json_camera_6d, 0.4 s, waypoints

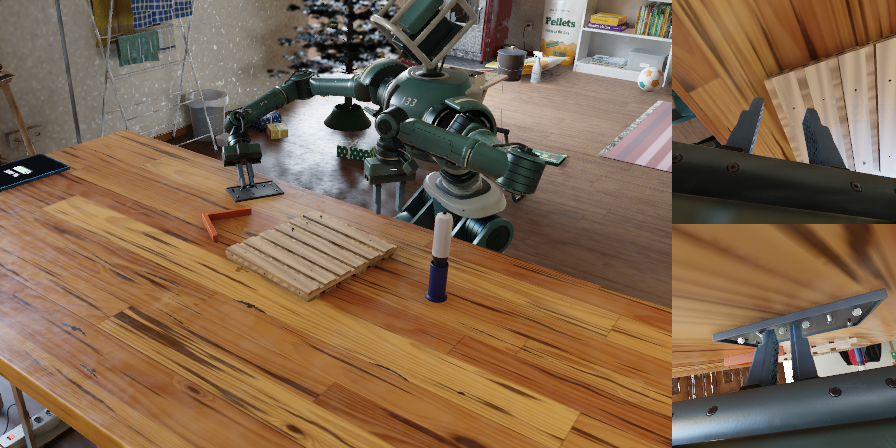R -258 -119 2011, 23 91 -36, 95 -13 28, 14. L 123 -40 1621, -1 89 46, -97 11 -23, 42. Base. Camera 1592, 2 -89 -45
{"right": {"position": [-0.258, -0.119, 2.011], "rotation": [-0.209, 0.403, 0.891, 0.952, -0.126, 0.280], "gripper": 0.014}, "left": {"position": [0.123, -0.040, 1.621], "rotation": [0.260, 0.443, -0.858, -0.965, 0.114, -0.234], "gripper": 0.042}, "base": [0.000, 0.000, 0.000]}

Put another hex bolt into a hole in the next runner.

{"right": {"position": [-0.257, -0.116, 2.011], "rotation": [-0.209, 0.403, 0.891, 0.952, -0.126, 0.280], "gripper": 0.000}, "left": {"position": [0.123, -0.040, 1.622], "rotation": [0.263, 0.441, -0.858, -0.965, 0.114, -0.237], "gripper": 0.042}, "base": [0.000, 0.000, 0.000]}
